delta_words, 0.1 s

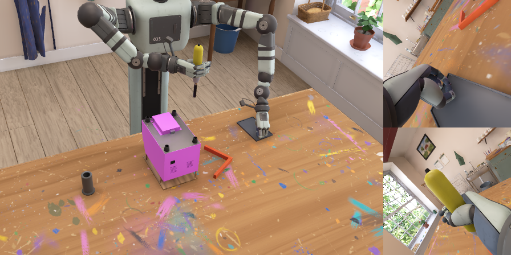R 118 806 1370, 94 -4 35, 35 0 -94, 0, tips 12 48 97, 18 38 103, 4 32 100, -10 37 101. L 381 1219 1456, 0 99 -11, -10 11 99, 0, tips 15 -33 88, 16 -46 89, 6 -36 57, -8 -34 51. Base. Camera 1218, 4 63 78, 100 -7 0

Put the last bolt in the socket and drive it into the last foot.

R right 32 up 19 away 4 tipaway 0 open 1t507514492i498484491m500499499r500497499 L down 1 away 1 tipaway 0t500497500i500503500m500500497r500500499 B500500500
